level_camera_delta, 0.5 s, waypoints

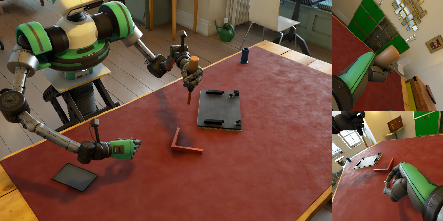R -131 869 1026, 22 48 85, 97 -6 -21, 0, tips 17 38 106, 19 51 108, 7 43 70, -10 40 62, -22 40 56. L 73 636 1078, -39 12 -91, -92 -11 38, 0, tips 15 -49 121, 23 -43 123, 5 -46 123, -9 -33 64, -21 -36 65. Base. Camera 1720, 0 58 82, 100 0 0

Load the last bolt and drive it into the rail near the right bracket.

R575489541539517496500t500502499i500499499m500500500r500500500l500500500 L401442480487542500500t494487493i495511494m500512492r500496497l500497493 B500500500
